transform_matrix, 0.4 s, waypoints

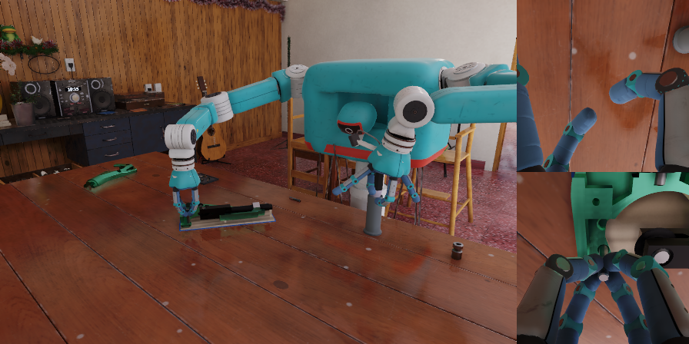R 577 -262 811, 2 2 -100, -15 99 2, 4, tips 0 -8 123, 9 0 123, 0 9 123, -8 0 124. L 411 210 920, 0 -29 -96, -65 -73 22, 20, tips 0 17 111, 90 0 114, 0 -17 111, -96 0 108. Base. Camera 1108 528 1216, -69 -66 -30, -69 73 -2
right matrix: -0.988 -0.153 0.016 0.577 -0.152 0.988 0.020 -0.262 -0.018 0.018 -1.000 0.811; gripper: 0.004; thumb: 0.000 -0.008 0.123; index: 0.009 0.000 0.123; middle: 0.000 0.009 0.123; ring: -0.008 0.000 0.124
left matrix: 0.763 -0.647 0.001 0.411 -0.619 -0.730 -0.289 0.210 0.188 0.220 -0.957 0.920; gripper: 0.020; thumb: 0.000 0.017 0.111; index: 0.090 0.000 0.114; middle: 0.000 -0.017 0.111; ring: -0.096 0.000 0.108
base: 0.000 0.000 0.000

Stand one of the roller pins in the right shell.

right matrix: -0.988 -0.153 0.015 0.577 -0.153 0.988 0.020 -0.262 -0.018 0.018 -1.000 0.811; gripper: 0.010; thumb: 0.000 -0.012 0.123; index: 0.012 0.000 0.124; middle: 0.000 0.013 0.124; ring: -0.012 0.000 0.124
left matrix: 0.763 -0.647 0.001 0.411 -0.619 -0.730 -0.289 0.210 0.188 0.219 -0.957 0.920; gripper: 0.021; index: 0.094 0.000 0.110; ring: -0.097 0.000 0.109
